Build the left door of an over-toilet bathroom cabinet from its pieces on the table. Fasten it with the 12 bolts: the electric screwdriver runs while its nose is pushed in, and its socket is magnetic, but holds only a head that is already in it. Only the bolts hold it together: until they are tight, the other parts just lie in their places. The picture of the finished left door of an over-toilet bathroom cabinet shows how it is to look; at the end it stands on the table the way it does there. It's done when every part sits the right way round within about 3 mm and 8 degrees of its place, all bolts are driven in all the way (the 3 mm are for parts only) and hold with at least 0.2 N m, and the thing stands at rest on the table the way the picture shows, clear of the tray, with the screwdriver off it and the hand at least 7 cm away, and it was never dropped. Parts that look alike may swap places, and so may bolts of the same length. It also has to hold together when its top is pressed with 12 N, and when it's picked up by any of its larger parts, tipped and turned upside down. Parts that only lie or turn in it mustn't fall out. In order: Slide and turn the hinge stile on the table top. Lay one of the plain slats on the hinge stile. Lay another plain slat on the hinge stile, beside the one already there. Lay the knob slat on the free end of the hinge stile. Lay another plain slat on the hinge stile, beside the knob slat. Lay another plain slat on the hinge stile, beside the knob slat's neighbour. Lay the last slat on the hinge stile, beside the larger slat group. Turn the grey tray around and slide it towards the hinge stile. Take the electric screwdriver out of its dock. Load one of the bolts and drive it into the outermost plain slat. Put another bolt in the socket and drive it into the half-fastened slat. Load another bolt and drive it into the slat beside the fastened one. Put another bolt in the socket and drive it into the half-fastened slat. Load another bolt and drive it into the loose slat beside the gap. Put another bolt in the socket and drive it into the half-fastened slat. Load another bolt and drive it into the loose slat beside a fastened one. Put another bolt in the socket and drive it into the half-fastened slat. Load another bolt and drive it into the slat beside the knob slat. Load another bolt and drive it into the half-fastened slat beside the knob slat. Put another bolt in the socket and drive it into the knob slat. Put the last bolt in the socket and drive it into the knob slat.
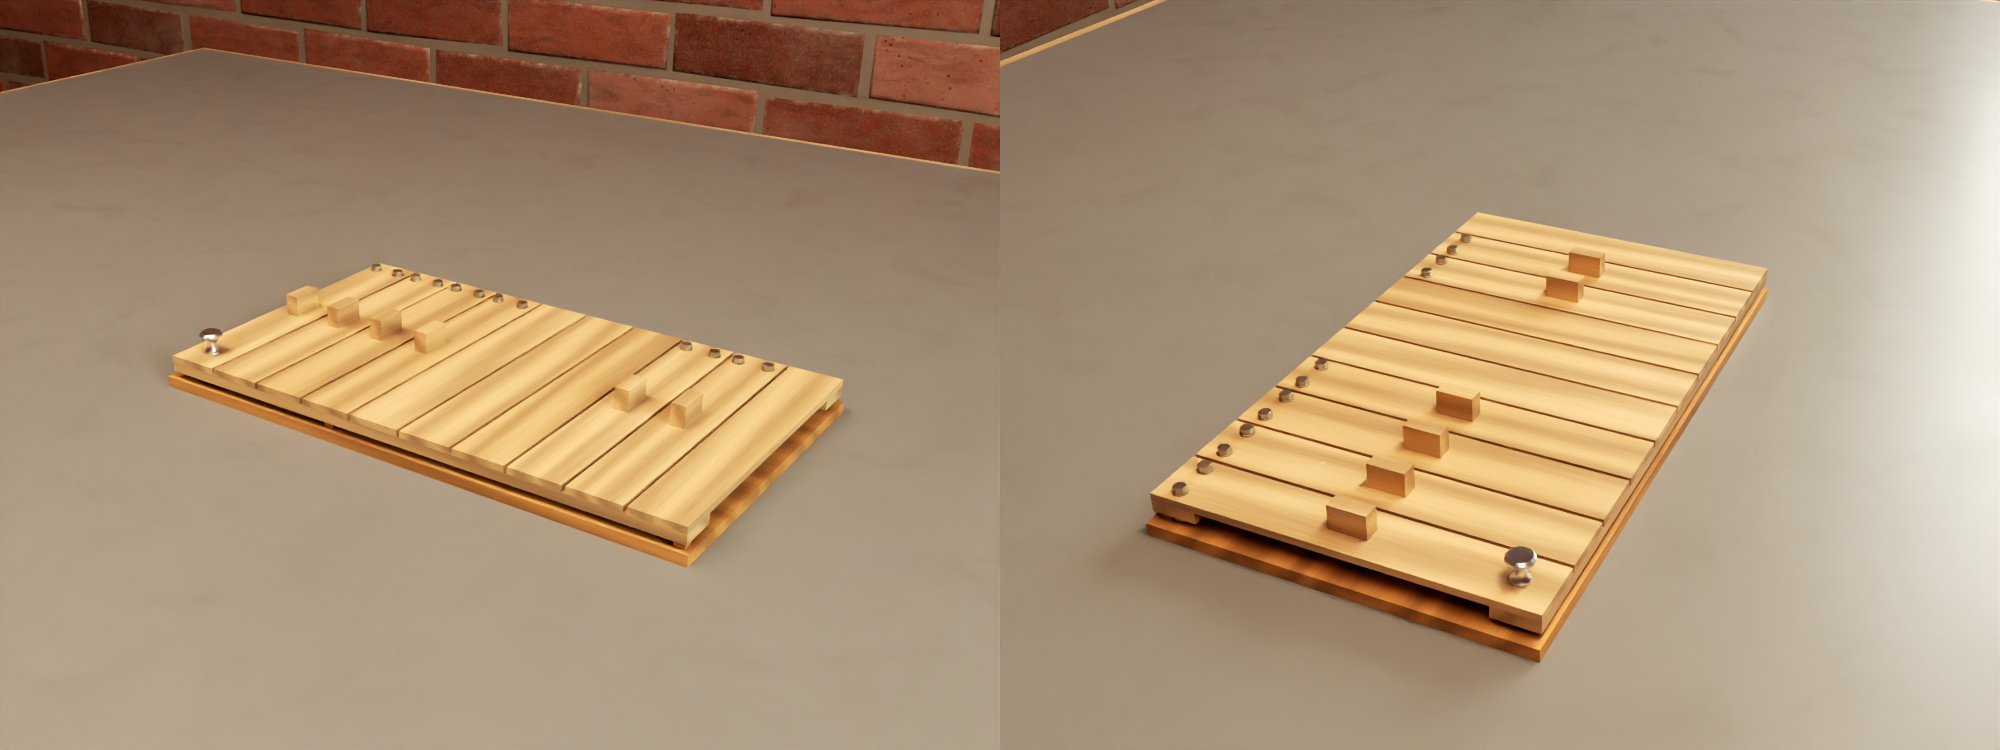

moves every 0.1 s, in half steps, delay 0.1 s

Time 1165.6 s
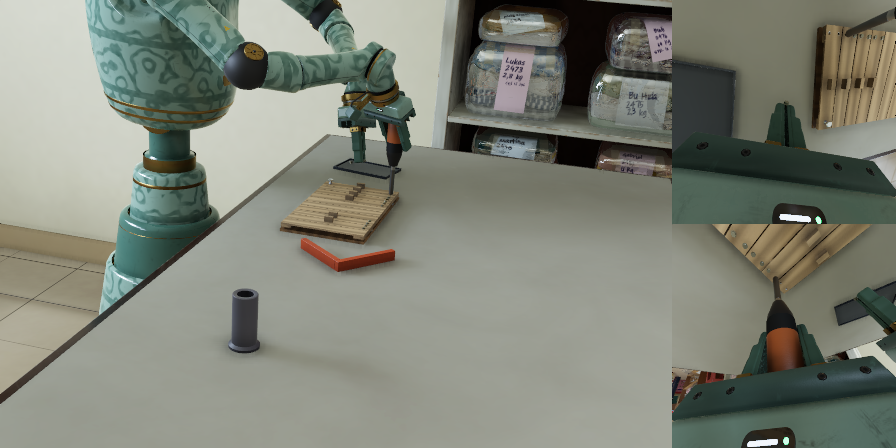C520 R547627734534588533430501571037e466577682 L529649761516591461447475419002e501572848

L523494398468512484500
L525496404469512485500
L521508423475510486500
L513524451482506491500
L504530476489504495500
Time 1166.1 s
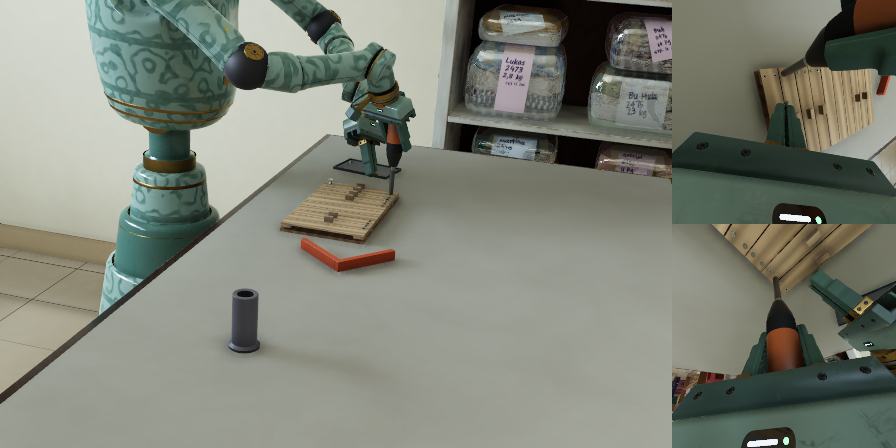C520 R547627734534588533430501571037e466577682 L534649740521578441437464431002e501578838

R498510499 L502528489
L502522497
L499518497
L499512497
hold
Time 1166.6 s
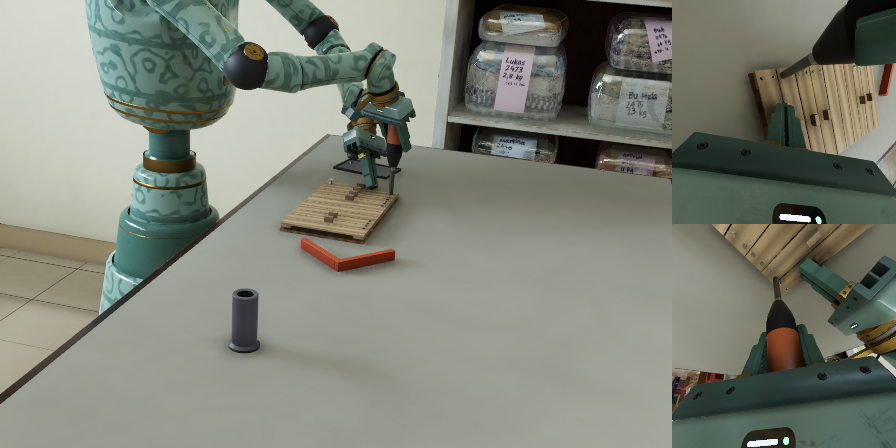C520 R547627734534588533429501571037e466577682 L535654737521575438436463433002e499581833

hold
R500510500
hold
hold
hold
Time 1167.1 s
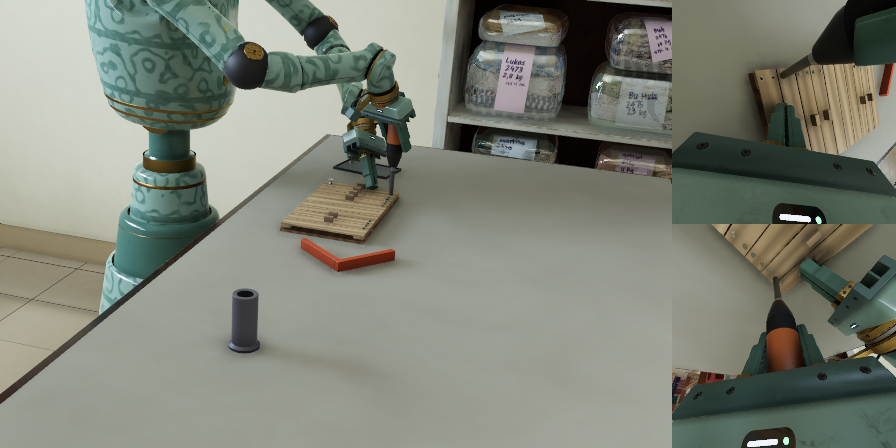C520 R547627734534588532430501571037e466577682 L535654737522575438436463433002e499581833

R498510499
hold
hold
hold
hold
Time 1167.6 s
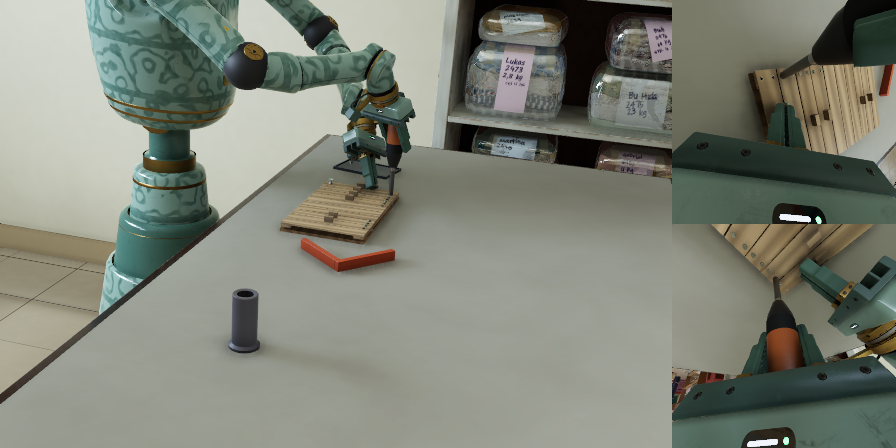C520 R547628734534588533430501571037e466577682 L535654737522575438436463433002e499581833

R498510499
hold
hold
hold
R500512500
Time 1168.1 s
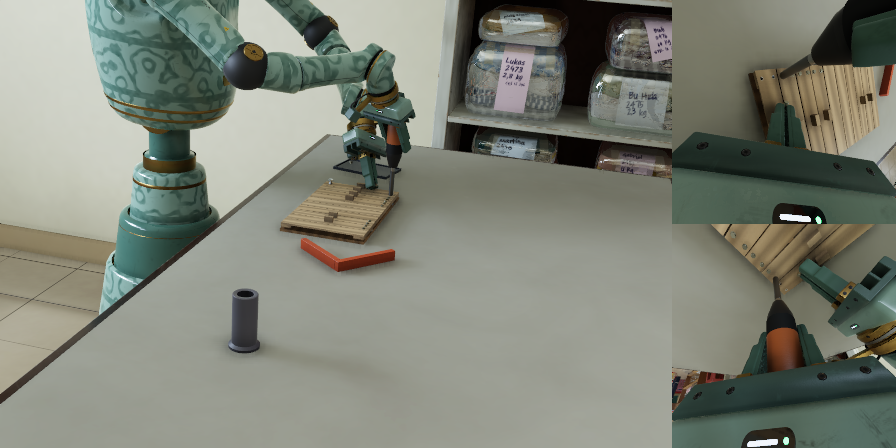C520 R547628734534588533430501571037e465577682 L535654737522575438436463433002e499581833

hold
R498510499
hold
hold
hold
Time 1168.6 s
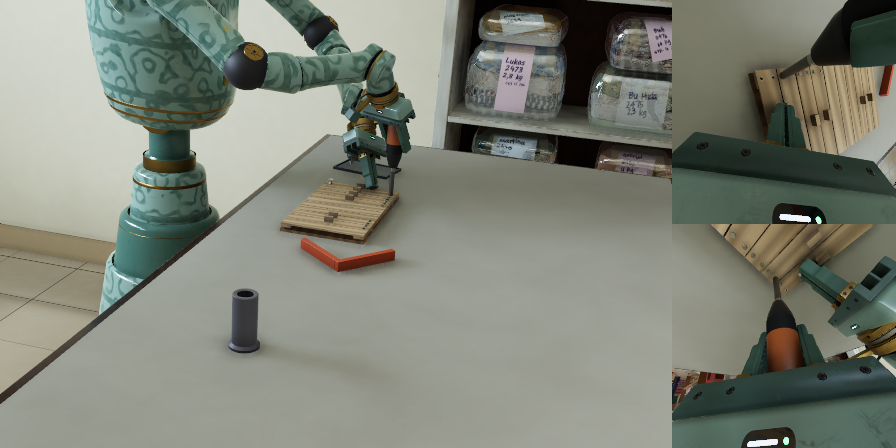C520 R547628734534588533429501571037e465577682 L535654737522575438436463433002e499581833

R498510499
hold
R498512499
hold
hold
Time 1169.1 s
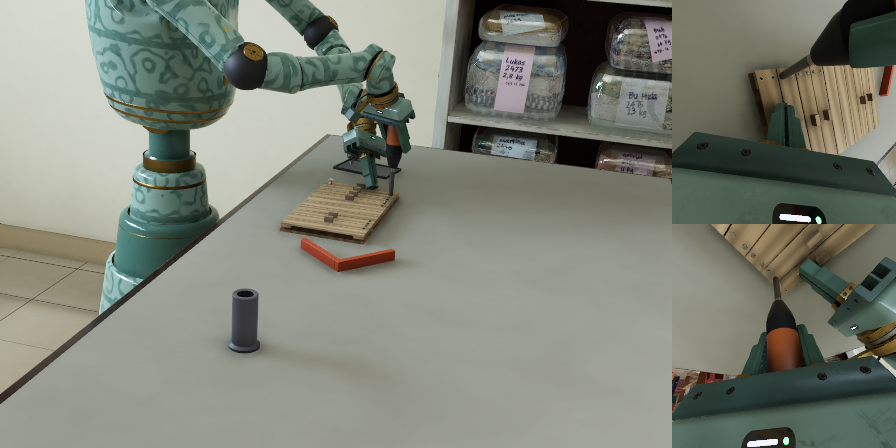C520 R547628734534588533429501570037e465577682 L535654737522575438436463433002e499581833

hold
hold
hold
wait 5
R498508499
R499502497
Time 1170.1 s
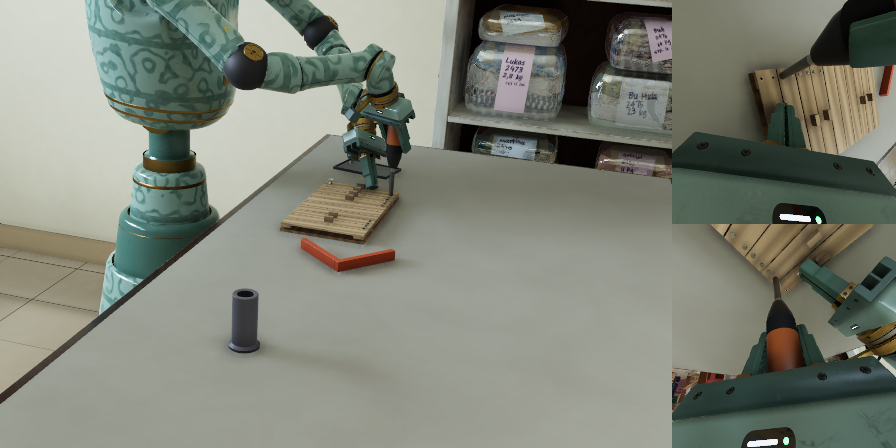C520 R547628734534588533429501571037e465578682 L535654737522575438436463433002e499581833

R499496497
R499494497
R498490496
R497484498
R497480501
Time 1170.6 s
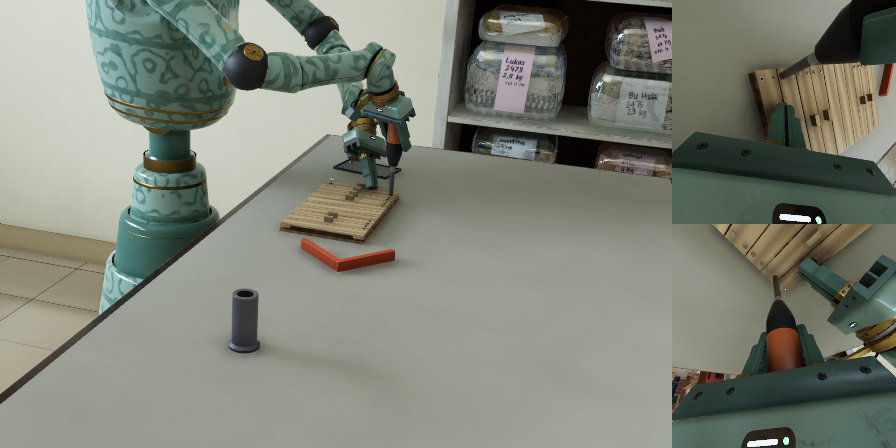C520 R547626734534588533430501571037e465577681 L535655737521575438436463433002e499581833

hold
hold
hold
hold
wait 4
R498494499 L498504499
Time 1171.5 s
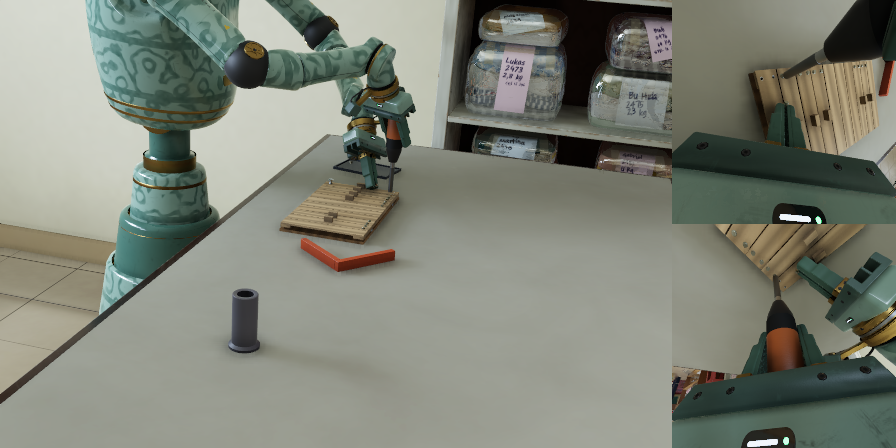C520 R547625734533588532430501571037e466576681 L535654737521575438436463433002e499581833

R499482497502500501500 L498496499
R498470496503500502500 L498486499
R494468494509500508500 L496472502501500498500
R488474492515502517500 L492466509502500497500
R484478492522502521500 L487468523503500492500
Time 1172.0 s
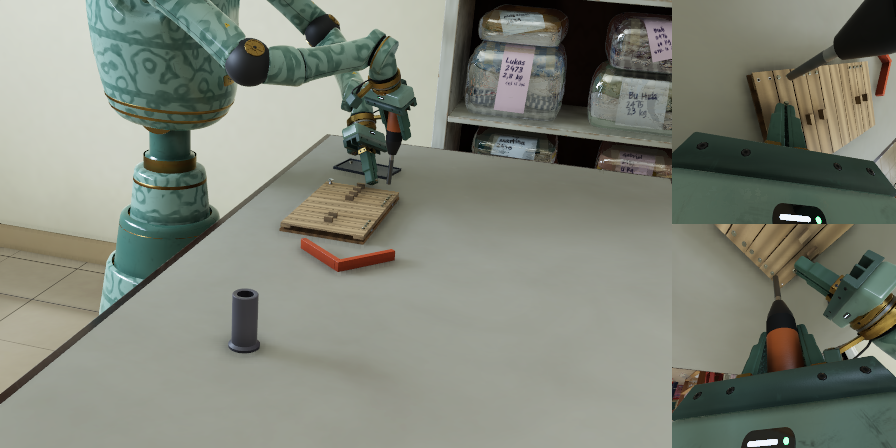C520 R546619733530588537430494571037e466575679 L534651737522576438436464433002e500580834

R483480494525502524500 L480476537504500486500
R484480502526500526500 L474486547508500481500
R488482514527500527500 L471492555510500478500
R493484529529502526500 L473498559510500478500
R497488541527502525500 L473500559510502478500
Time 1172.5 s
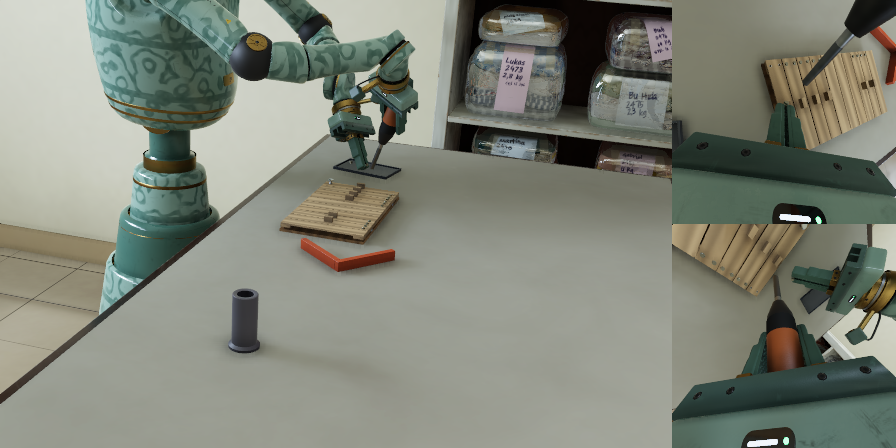C520 R542615735508580559437458566037e469572681 L528646751535575444431481431002e493582850

R501490553524502525500 L474502555509502479500
R502496559524502525500 L476502548508500481500
R497502555520502520500 L478500541506500483500
R491510547515502514500 L483500534506500487500
R486518532509502508500 L485500526505500489500
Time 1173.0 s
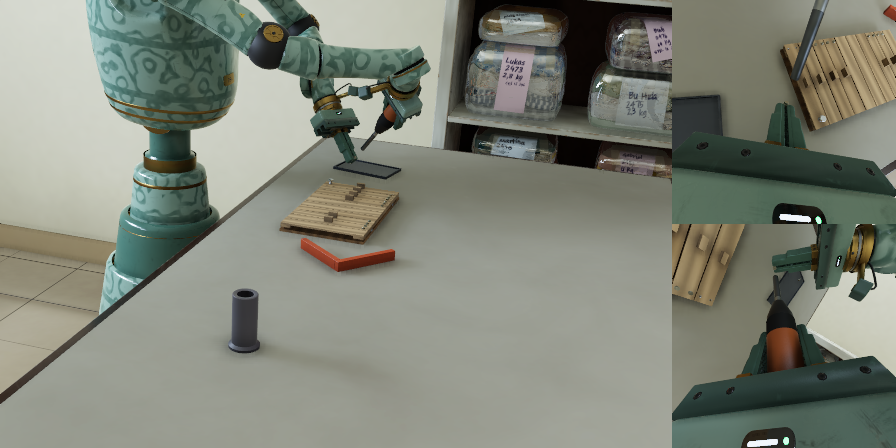C520 R542615749495567574449434556037e475569695 L523646763547572448428497431002e485583860

R485520519 L490500520504500491500
R490512508 L492500509
hold
hold
hold
hold
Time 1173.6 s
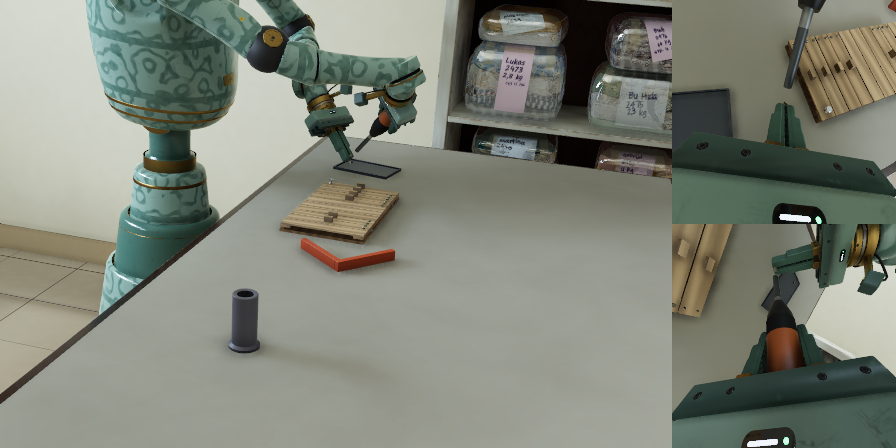C520 R541618752494566575450433555037e474571696 L521646766550571450428501431002e483583862

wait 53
L500498500
L504494498504500505500
L509490497507500507500
L512488493507500507500
L510486492507500507500
L508484491
